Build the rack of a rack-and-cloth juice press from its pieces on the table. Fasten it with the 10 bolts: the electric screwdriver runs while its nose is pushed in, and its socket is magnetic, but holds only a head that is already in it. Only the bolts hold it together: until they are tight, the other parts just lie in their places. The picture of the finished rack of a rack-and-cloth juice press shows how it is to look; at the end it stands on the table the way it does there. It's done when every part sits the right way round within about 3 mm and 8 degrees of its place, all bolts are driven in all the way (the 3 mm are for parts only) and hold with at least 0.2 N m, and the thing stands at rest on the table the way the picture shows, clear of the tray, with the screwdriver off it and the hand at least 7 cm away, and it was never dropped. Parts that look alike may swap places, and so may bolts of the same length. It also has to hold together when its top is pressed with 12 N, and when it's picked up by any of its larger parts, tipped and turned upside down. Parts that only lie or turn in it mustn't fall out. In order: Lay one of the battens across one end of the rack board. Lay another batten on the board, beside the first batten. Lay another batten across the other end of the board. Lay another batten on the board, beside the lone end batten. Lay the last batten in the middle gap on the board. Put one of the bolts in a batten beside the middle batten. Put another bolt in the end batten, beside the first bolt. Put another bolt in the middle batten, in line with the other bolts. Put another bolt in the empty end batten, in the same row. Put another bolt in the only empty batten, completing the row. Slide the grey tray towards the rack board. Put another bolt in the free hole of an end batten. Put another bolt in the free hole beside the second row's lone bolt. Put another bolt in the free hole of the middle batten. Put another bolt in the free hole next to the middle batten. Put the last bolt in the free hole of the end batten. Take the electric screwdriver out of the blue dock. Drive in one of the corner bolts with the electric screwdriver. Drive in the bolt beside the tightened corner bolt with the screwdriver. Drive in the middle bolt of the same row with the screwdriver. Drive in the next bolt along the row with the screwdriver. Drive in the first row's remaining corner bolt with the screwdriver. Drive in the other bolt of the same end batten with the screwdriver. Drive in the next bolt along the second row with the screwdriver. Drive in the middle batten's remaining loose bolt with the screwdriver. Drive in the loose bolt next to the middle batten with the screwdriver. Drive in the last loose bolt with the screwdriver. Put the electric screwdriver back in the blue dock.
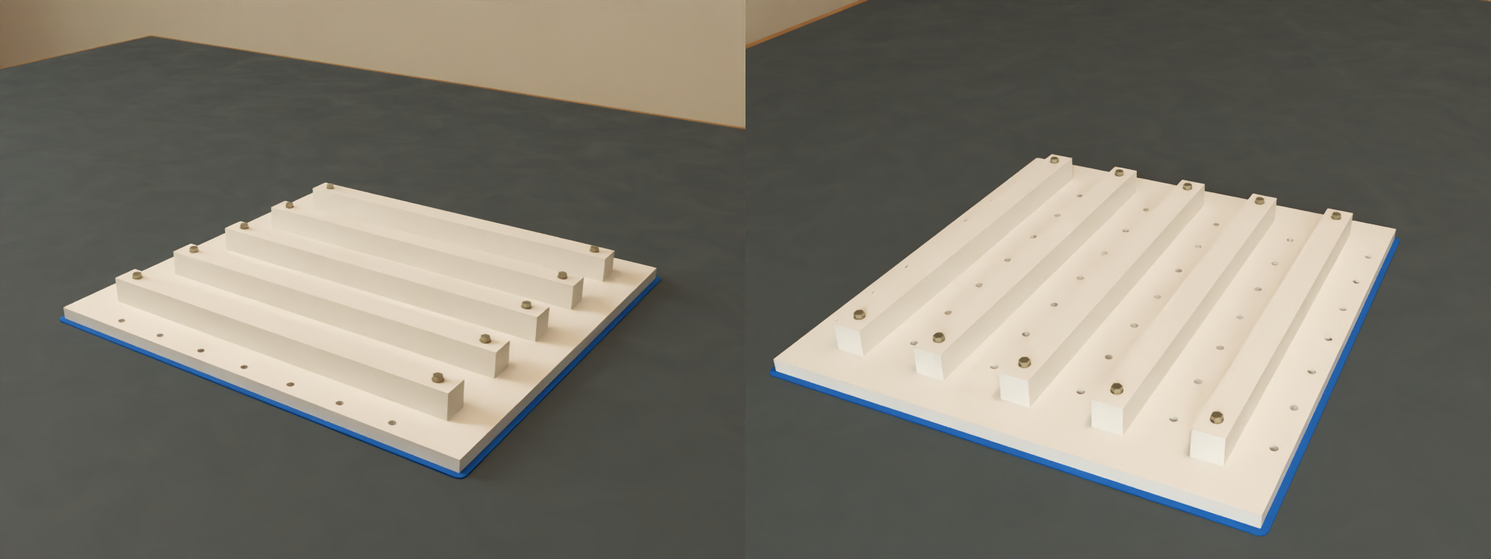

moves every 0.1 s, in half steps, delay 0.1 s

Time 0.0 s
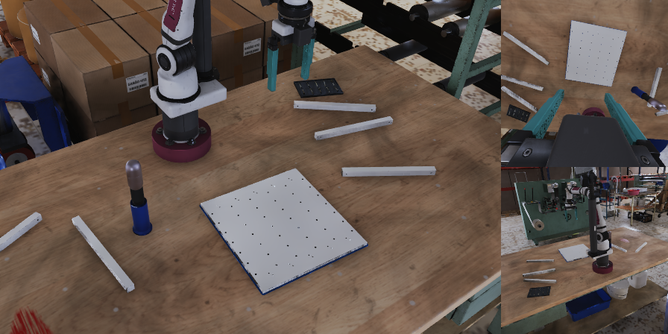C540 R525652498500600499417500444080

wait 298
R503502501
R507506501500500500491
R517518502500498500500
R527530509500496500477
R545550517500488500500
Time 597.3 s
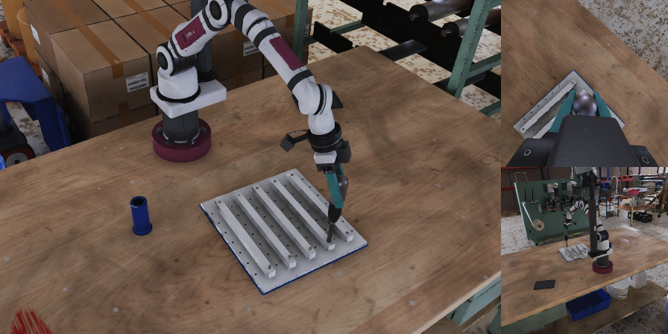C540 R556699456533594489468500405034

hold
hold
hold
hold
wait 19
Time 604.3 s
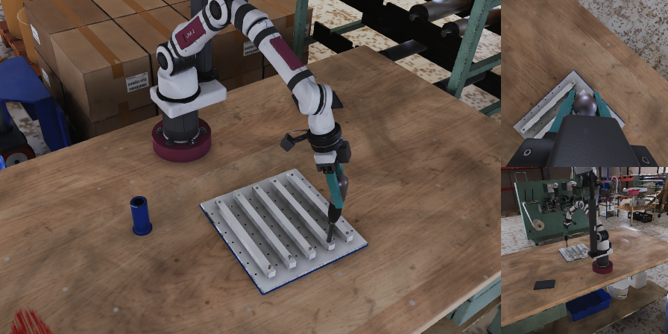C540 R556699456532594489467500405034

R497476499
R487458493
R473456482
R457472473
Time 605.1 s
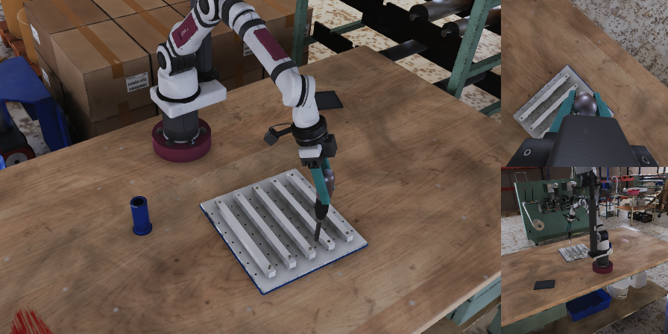C540 R547691450533594489467500405034

R494502497
hold
hold
hold
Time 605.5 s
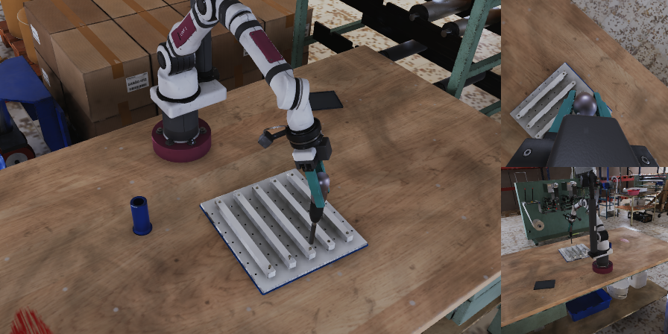C540 R544692449532594489467500405034

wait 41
R500500500
R500506500
R501512502
R501514502
R500514500
R498510501
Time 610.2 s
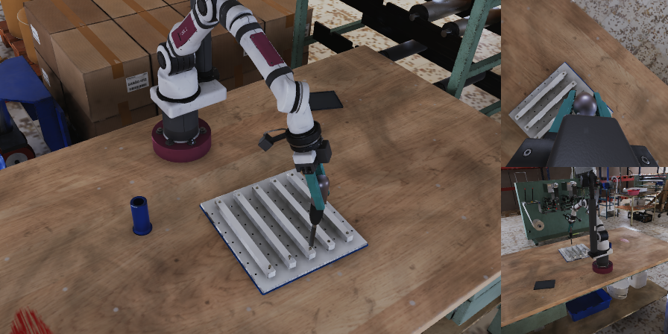C540 R545694449532594489467500405034

R498506501
R500504500
R500504500
hold
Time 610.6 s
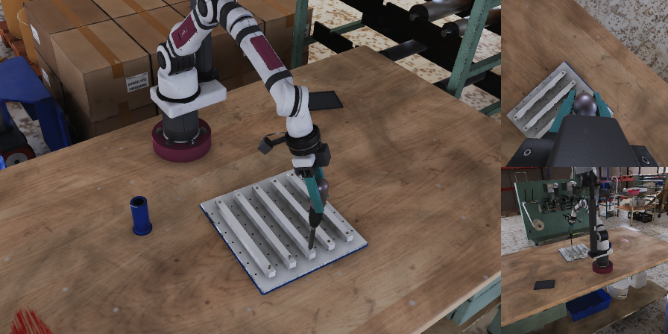C540 R544696449532594489467500405034

hold
hold
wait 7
R498500501
R499502503
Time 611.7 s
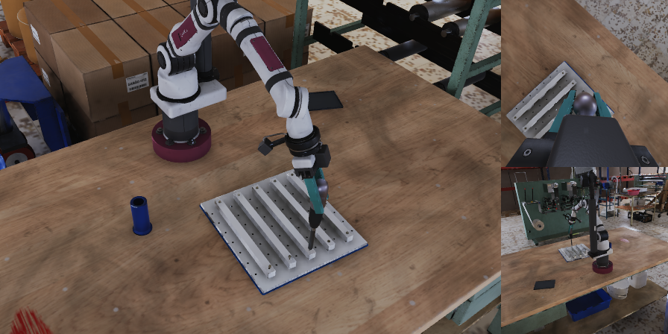C540 R544697449532594489467500405034

R499504503
R498508501
R500510500
R500510500
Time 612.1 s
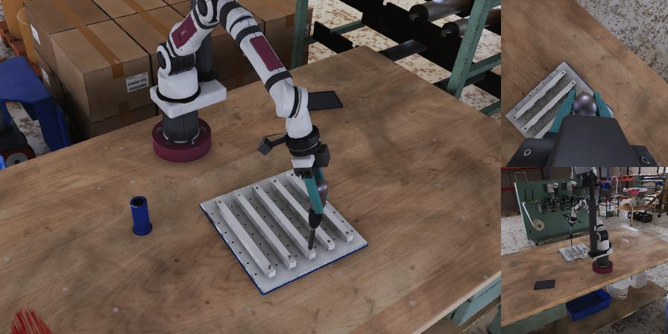C540 R544697450533594488467499405034

R500510500
R498510501
R498510501
R500510500
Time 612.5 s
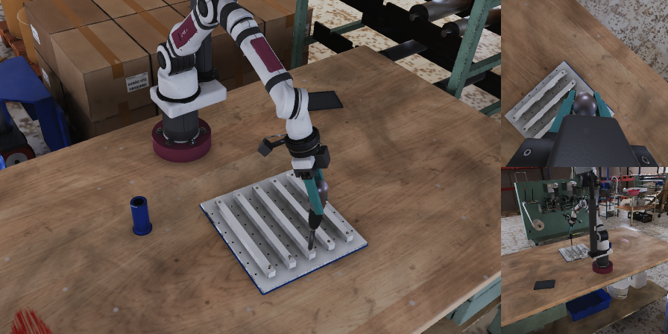C540 R544698450532594489467500405034

hold
hold
hold
hold
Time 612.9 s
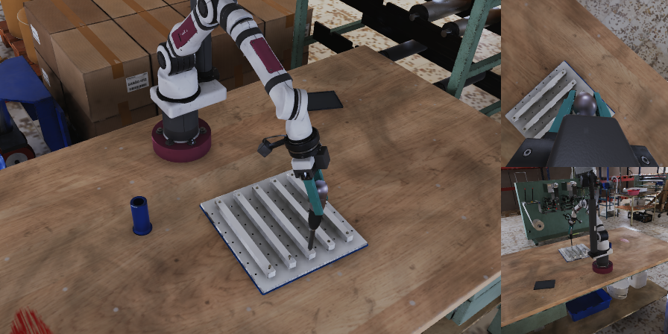C540 R544698450532594489467500405034

hold
hold
hold
hold
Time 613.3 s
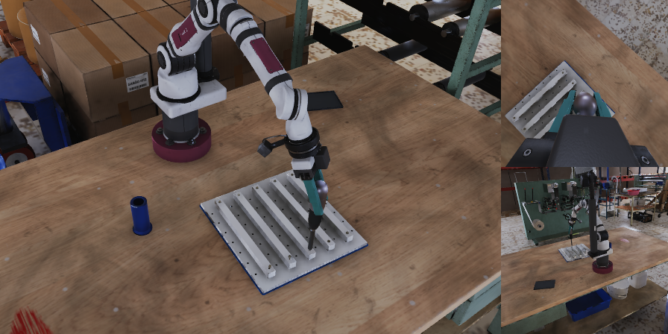C540 R544698450532594489467500405034

hold
hold
hold
hold
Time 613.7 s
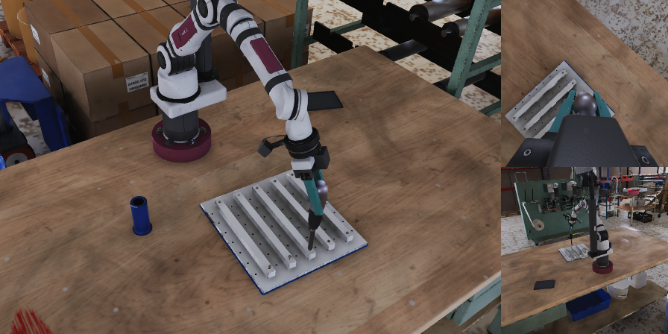C540 R544698450532594489467500405034

hold
hold
hold
hold
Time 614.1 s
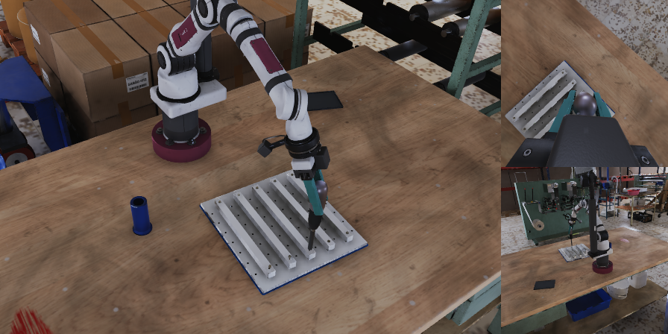C540 R544698450532594489467500405034

R500508500
hold
hold
hold
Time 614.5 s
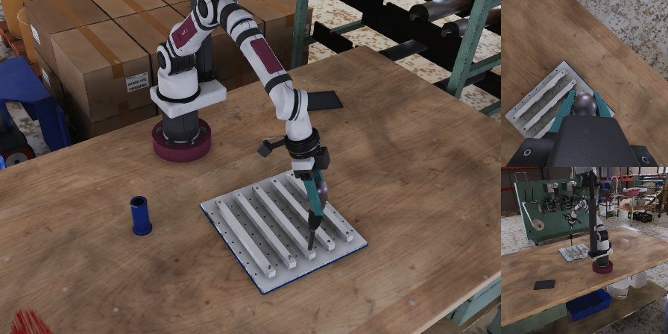C540 R544698450532594489467500405034

R500508500
hold
hold
hold
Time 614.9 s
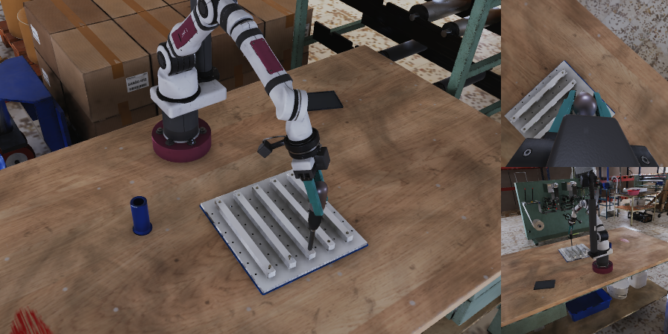C540 R544698450532594489467500405034

hold
R500508500
hold
hold
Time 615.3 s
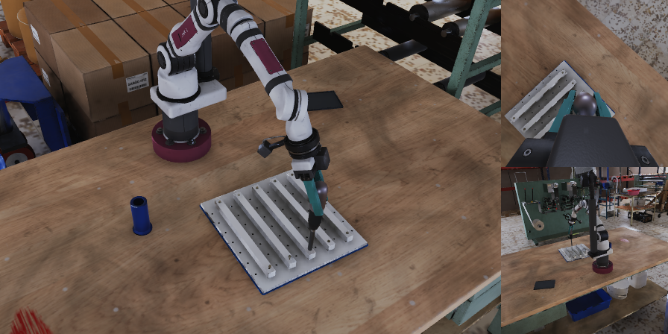C540 R544698450532594489467500405034

hold
R500508500
hold
hold
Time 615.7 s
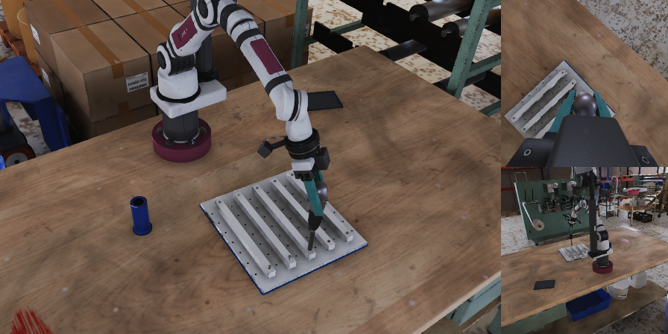C540 R544698450532594489467500405034

hold
R498508501
hold
R500508500
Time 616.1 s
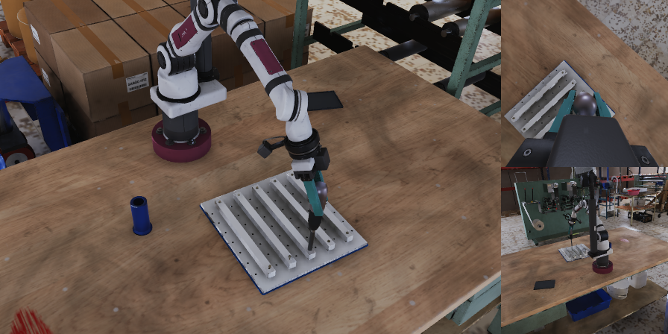C540 R544699450532594489467500405034

hold
hold
hold
hold
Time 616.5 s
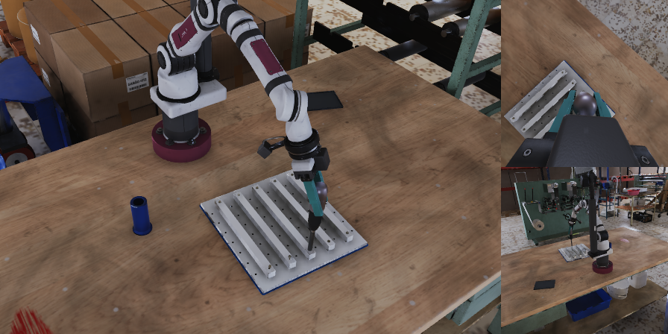C540 R544699450532594489467500405034

R500508500
hold
hold
hold
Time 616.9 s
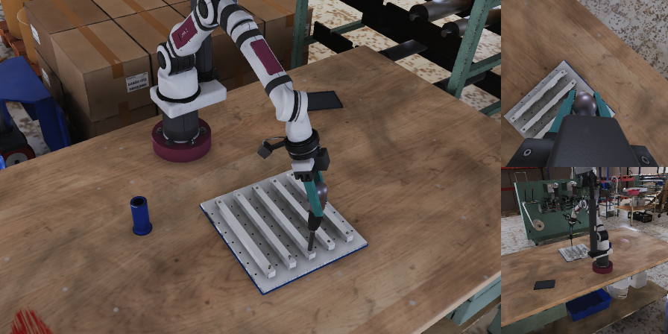C540 R544699450532594489467500405034

R500508500
hold
hold
hold
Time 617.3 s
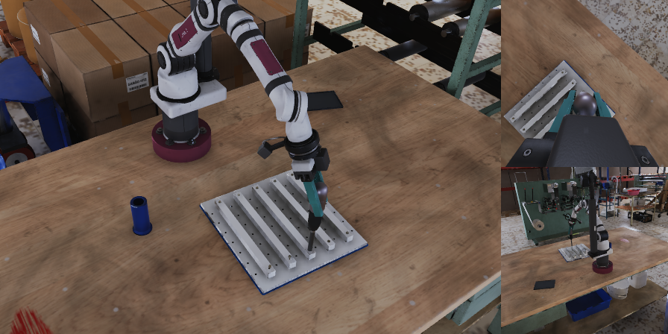C540 R544699450532594489467500405034

R500508500
hold
hold
hold
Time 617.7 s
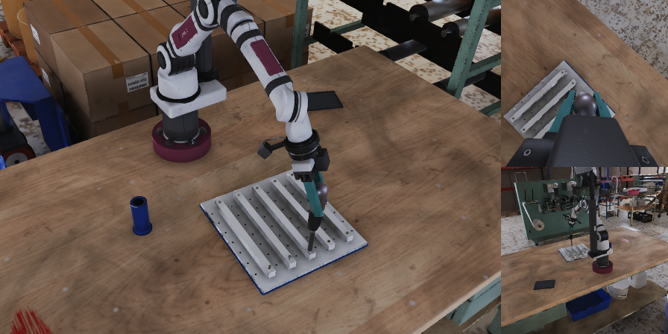C540 R544699450532594489467500405034

R500508500
hold
hold
R500508500
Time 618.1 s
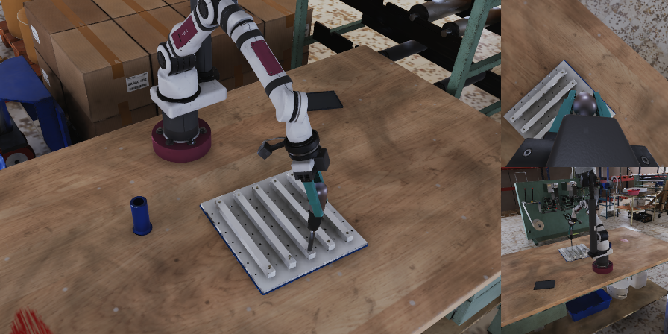C540 R544699450532594489468500405034

hold
hold
R500508500
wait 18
R500506500
R500502500
R500492500
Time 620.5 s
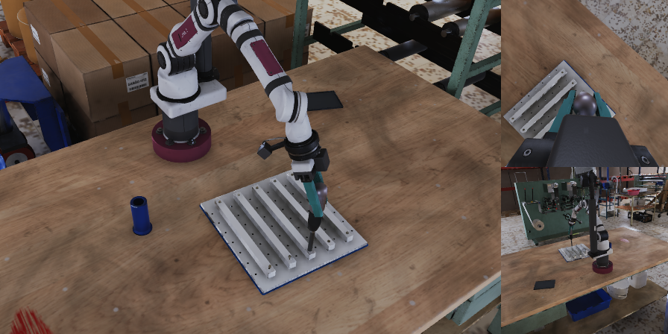C540 R544699450532594489467500405034

R500480500
R491466496
R478454489
R461464477
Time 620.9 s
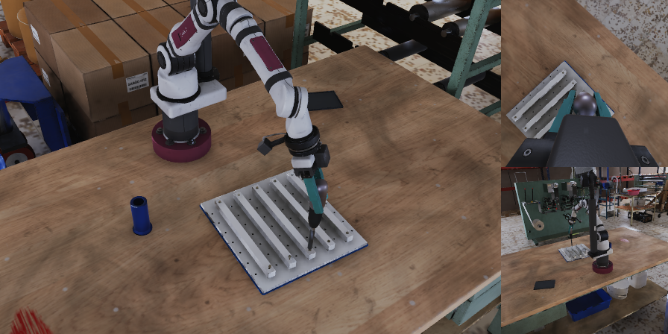C540 R544696449532594489467500405034

R447484471
R450496474
R466500482
R481502490
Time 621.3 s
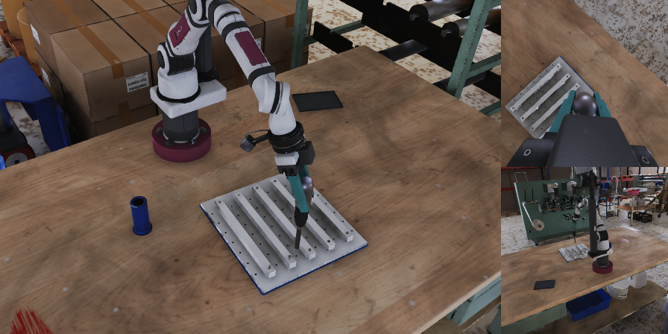C540 R535691444533594489467500405034

R491502496
hold
hold
R500498500
hold
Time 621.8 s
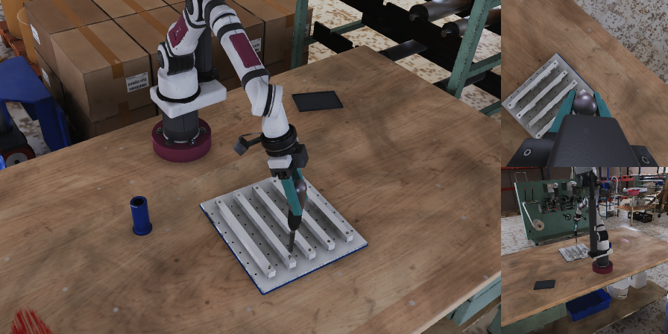C540 R532692443532594489467500405034

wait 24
R500502500
R500510500
R500514500
R500514500
R500512500
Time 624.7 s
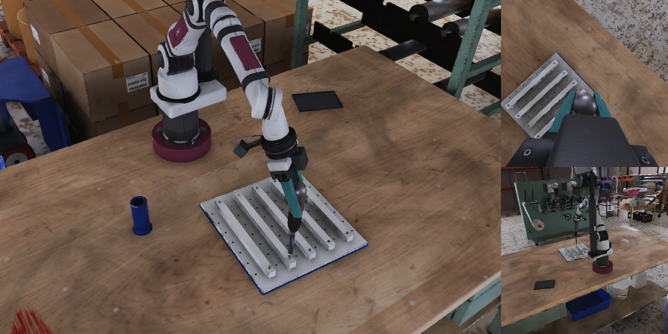C540 R532694443532594489467500405034

R500510500
R500508500
hold
R498502501
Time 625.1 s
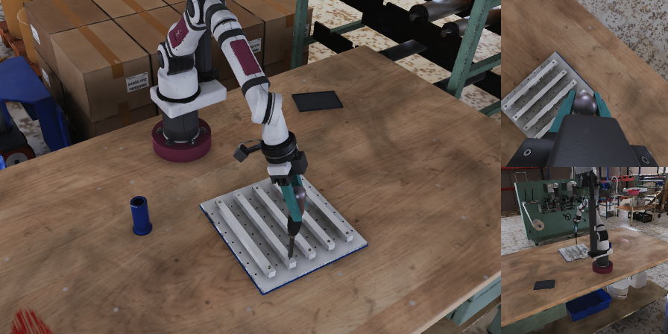C540 R532696443532594489467500405034

hold
hold
R500502500
hold
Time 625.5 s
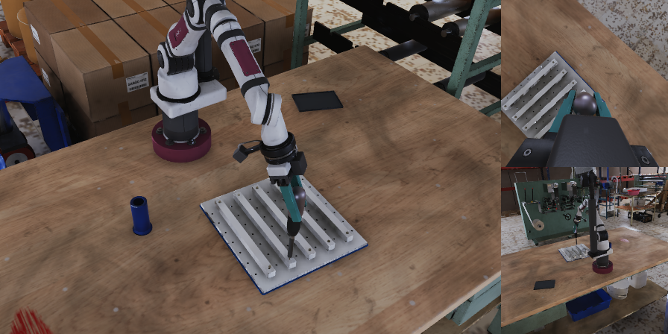C540 R532696443533594489467500405034

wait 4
R500498500
hold
R500500500
R500504500
R500506500
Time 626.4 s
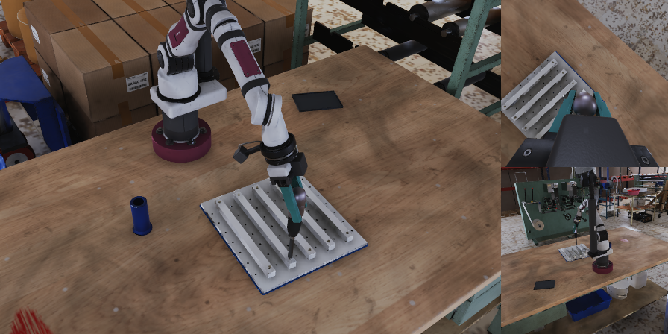C540 R532697443533594489467500405034

R500508500
R500508500
R500508500
R500510500
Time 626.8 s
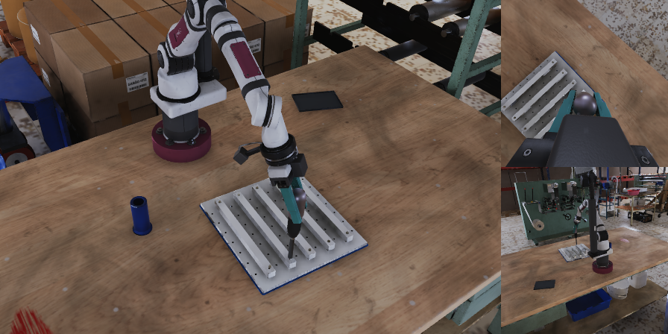C540 R532697443533594489467500405034

R500510500
R500510500
hold
hold
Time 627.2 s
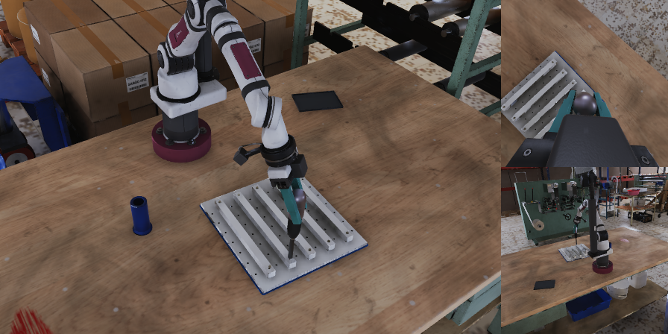C540 R532698443533594489467500405034

hold
hold
R500510500
hold
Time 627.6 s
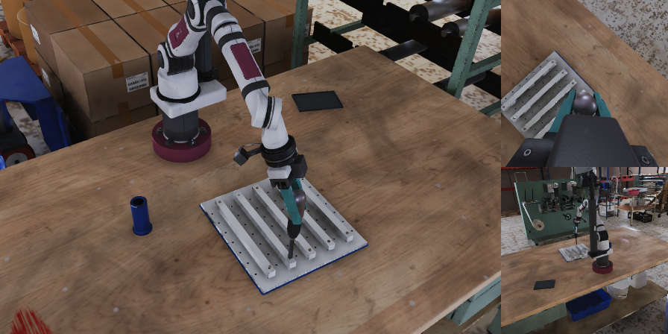C540 R532698443533594489467500405034

hold
hold
hold
hold
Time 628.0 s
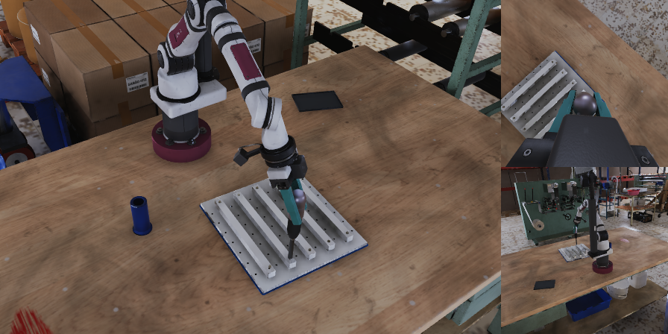C540 R532698443533594489467500405034

hold
hold
hold
hold
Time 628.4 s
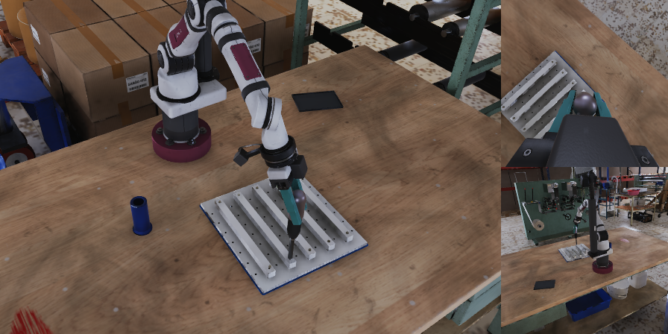C540 R532698443533594489467500405034

hold
hold
hold
hold
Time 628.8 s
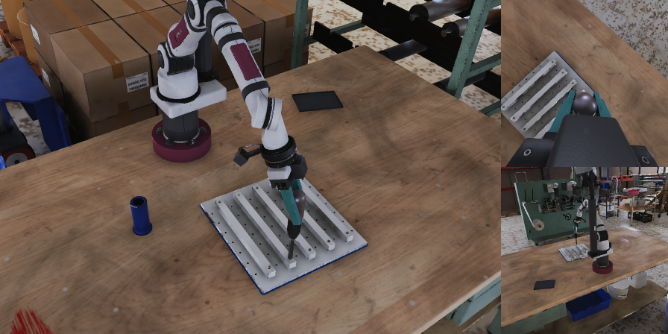C540 R532698443533594489467500405034

hold
hold
R500508500
hold
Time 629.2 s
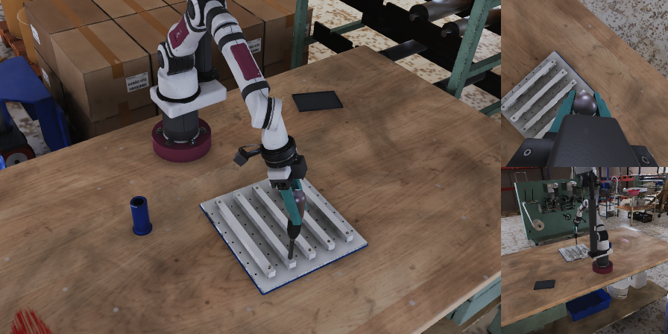C540 R532698443533594489467500405034

hold
hold
R500508500
hold
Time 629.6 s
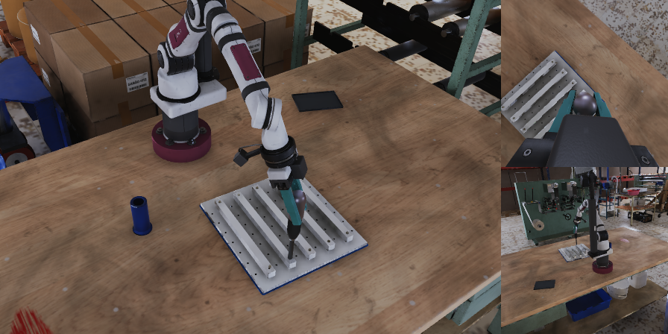C540 R532698443533594489467500405034

hold
R500508500
hold
hold
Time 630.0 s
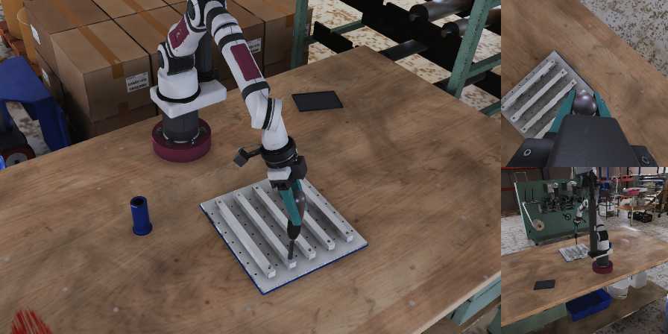C540 R532699443533594489467500405034

hold
R500508500
hold
hold
